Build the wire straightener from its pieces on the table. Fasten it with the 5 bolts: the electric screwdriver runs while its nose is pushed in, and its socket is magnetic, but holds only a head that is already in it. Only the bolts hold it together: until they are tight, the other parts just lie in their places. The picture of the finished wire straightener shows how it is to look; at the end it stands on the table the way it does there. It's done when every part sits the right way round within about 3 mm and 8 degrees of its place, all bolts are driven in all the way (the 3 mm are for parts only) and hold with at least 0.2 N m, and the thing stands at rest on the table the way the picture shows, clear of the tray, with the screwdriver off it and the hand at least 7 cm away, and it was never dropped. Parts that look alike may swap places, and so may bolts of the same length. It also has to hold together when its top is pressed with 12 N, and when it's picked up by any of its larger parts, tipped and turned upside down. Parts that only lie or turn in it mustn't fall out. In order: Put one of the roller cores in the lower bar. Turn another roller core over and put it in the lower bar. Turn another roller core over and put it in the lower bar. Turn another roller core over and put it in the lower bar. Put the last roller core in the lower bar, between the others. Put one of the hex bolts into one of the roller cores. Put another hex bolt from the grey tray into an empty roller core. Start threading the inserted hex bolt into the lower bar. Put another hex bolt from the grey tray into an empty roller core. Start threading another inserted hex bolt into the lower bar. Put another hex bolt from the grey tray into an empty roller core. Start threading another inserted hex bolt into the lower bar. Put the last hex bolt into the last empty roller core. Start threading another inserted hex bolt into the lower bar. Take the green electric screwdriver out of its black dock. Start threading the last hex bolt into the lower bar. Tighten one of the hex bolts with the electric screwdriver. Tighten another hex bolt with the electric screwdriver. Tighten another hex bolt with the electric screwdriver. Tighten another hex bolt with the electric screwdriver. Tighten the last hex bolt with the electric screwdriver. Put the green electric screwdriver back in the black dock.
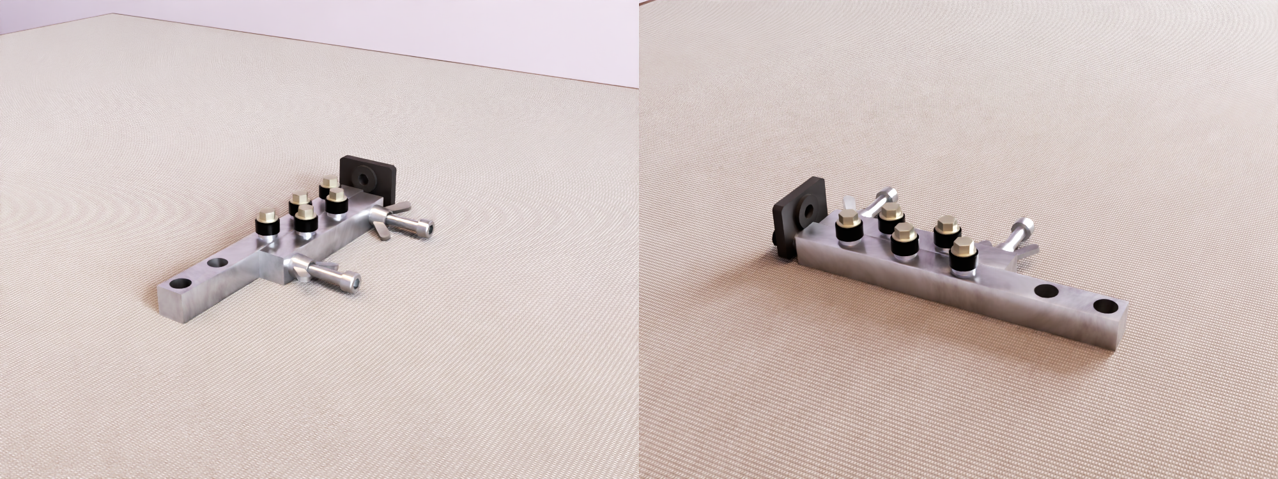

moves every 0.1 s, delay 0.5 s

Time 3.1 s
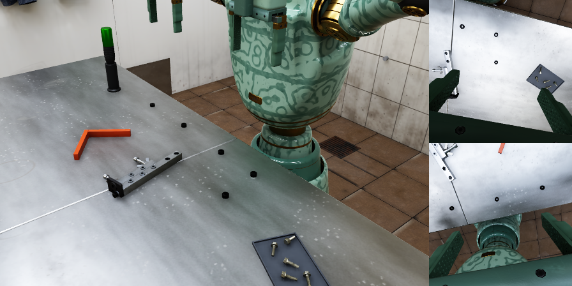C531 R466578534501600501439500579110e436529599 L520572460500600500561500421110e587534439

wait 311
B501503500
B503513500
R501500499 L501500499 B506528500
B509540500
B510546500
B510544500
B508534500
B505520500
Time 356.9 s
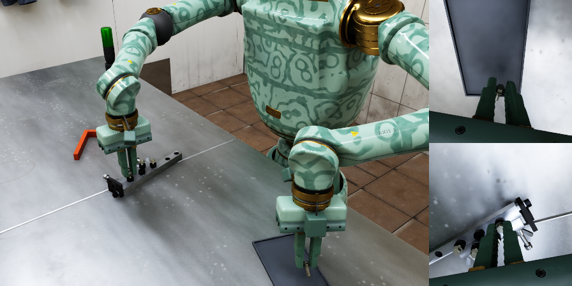C531 R450643458500600501408500461009e462576528 L539644393501599487600500507014e609576412

R501500499500514500500 L459487535518488505500
R501500499499504500504 L460488535518489506500
L460488535517489507500
R500500500 L459489535517488508500
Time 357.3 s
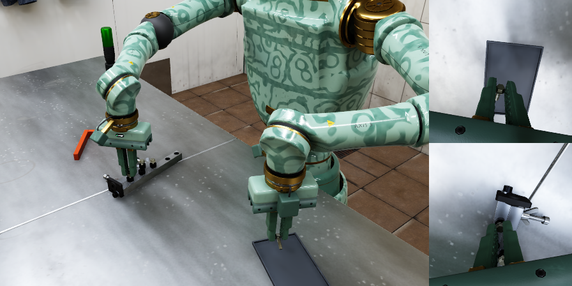C531 R450643458501600501405500533009e462579529 L524637405499600509598500521014e597576411

L459491536517488509500
R500498500 L459495536517488509500
R501496501 L459499536517488510500
R500492503500497500500 L458501536516487511500
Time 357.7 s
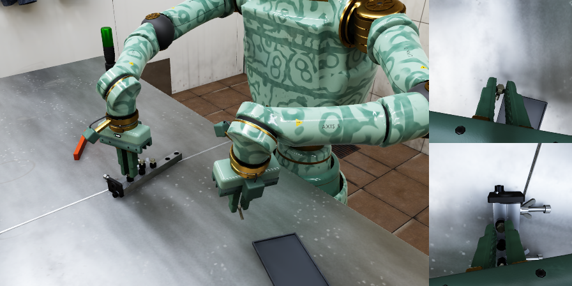C531 R450643458500600501410500544013e462579529 L506632420487593534593499537014e585578411

R497487508499493500500 L458502536515487512500e489521508
R493482515497486501500 L458502536515487513500
R489480524496477501500 L458503536514487514500
R485478532495468501500 L459502534513488514500
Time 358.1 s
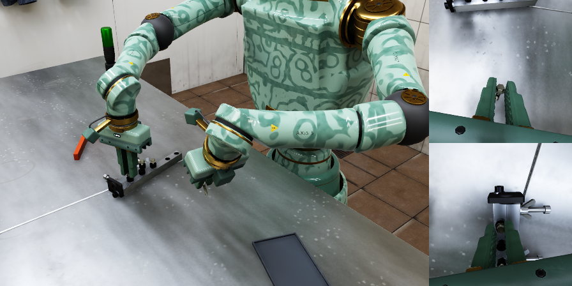C531 R450642458500600500410500544013e462579529 L486630437466577554584498555014e578584413

R482478539493462500500 L461504531512488514500
R481479543492458499529 L466506527510489513500
R481479545492456498500 L474508522508491510500
R482479543493459497540 L484509515505494507500
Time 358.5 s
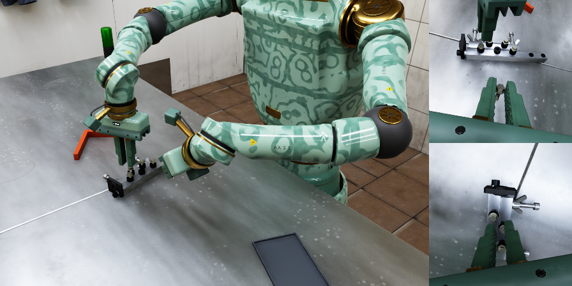C531 R447636464499600496403500525013e453576539 L470630451446559560574499568014e572594417

R483481538495464496528 L493508507502496504500
R486486530496471496500 L499506503
R491491520498480497500 L501503501
R496494511499489499500
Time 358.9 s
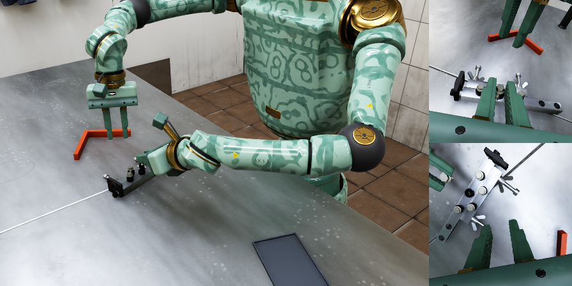C531 R438626484507599485409500458057e441571562 L454633463428538558562498578014e566605425

R499497505500495499500
hold
R500500500500500500500
hold
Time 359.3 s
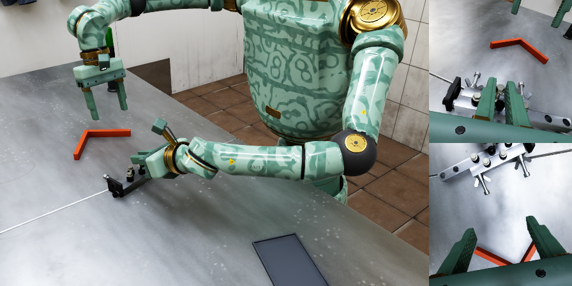C531 R433620495517597484431500428070e438568574 L453635465426536557560499580014e566609428

hold
hold
hold
hold
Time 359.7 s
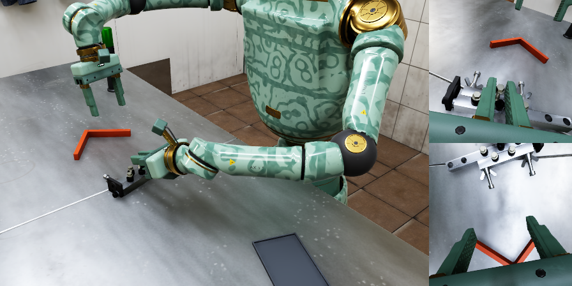C531 R433620496518597484433501426070e438567575 L453635465426536557560499580014e566609428

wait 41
L500500501500500501500
L501500502
L502501503
L503502504
L503503504
L502504503500501500500
L501504502
L500503501
